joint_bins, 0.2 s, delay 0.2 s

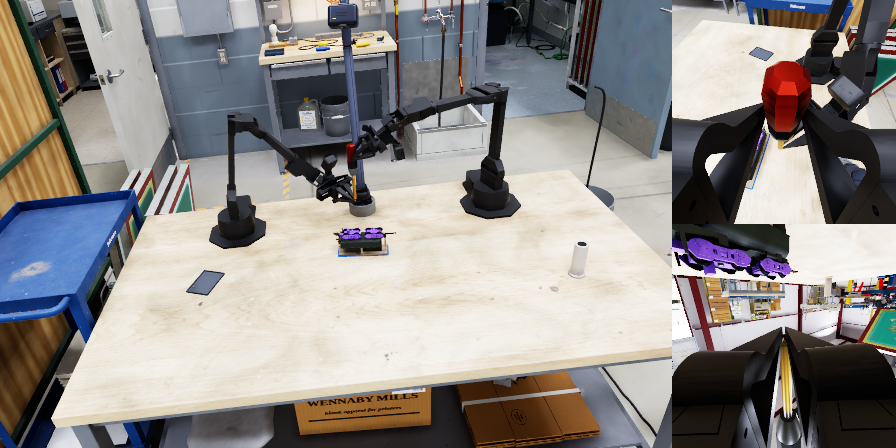R joints 98 10 131 -110 64 -39, 172 -44 149, 76 63 -15, -64 77 -3, 2. L joints 73 -2 94 18 34 157, 177 -30 307, 8 -83 -56, -100 -8 -2, 30. Camera 1719 -132 1003, -85 1 -52, 7 99 -9

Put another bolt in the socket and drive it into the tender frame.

128 128 128 128 128 128 0 128 128 128 128 128 128 77
